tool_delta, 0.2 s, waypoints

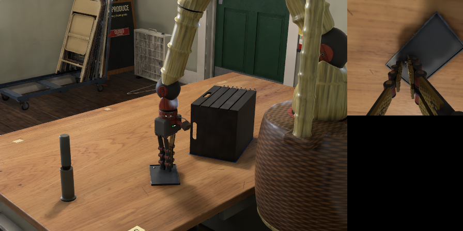R -11 755 1580, 0 100 0, -62 0 -78, 12. Base. Camera 778, 0 34 94, 100 -1 0

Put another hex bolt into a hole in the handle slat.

R500501500500500500488 B500501500
